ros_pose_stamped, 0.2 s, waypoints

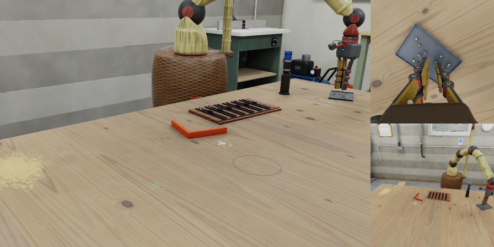R 365 607 54, -2 -1 -100, 99 10 -2, 15. Base. Camera 1772 -334 389, -93 17 -32, 17 98 2
pose: {position: {x: 0.3649, y: 0.6074, z: 0.0544}, orientation: {x: -0.670, y: -0.742, z: 0.008, w: 0.004}}
gripper: {position: 0.0147}
base: {forward: 0.0000, left: 0.0000, turn_left: 0.000}

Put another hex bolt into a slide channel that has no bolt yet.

pose: {position: {x: 0.3726, y: 0.6050, z: 0.0506}, orientation: {x: -0.569, y: -0.823, z: 0.001, w: 0.003}}
